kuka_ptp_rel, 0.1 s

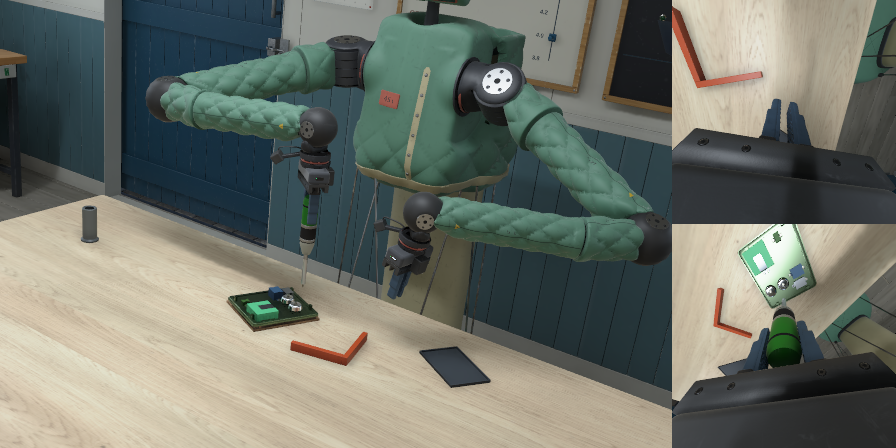R joints 79 27 -84 117 82 -95 -50, 611 45 245, 0 0 -100, -65 -76 0, 36. L joints 39 62 -52 126 75 -86 136, 579 274 121, -3 -22 -98, -99 15 0, 11. Torso joints 715. Base. Camera 2083 1066 898, -79 -51 -35, -57 82 9

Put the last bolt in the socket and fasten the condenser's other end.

R: PTP_REL {A1 -0.39, A2 0.92, A3 -0.16, A4 0.56, A5 -0.40, A6 0.23, A7 -0.36}
R: GRIP(26.2)
L: PTP_REL {A1 0.79, A2 -0.35, A3 -0.77, A4 0.80, A5 -1.67, A6 -2.72, A7 1.23}
SET_base({forward 0.0, left 0.2, turn_left 0.04})
